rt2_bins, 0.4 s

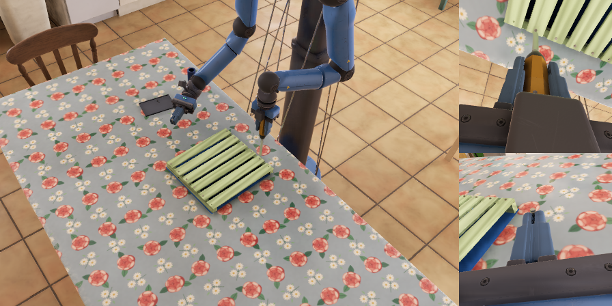R 475 -154 89, 85 49 -17, 50 -87 1, 2. L 279 184 204, 0 0 -100, 26 -97 0, 29. Base. Camera 1132 1090 1414, -41 -54 -74, -81 59 2

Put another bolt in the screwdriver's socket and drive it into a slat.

0 128 128 128 128 128 128 254 133 121 129 128 128 128 254 128 128 128
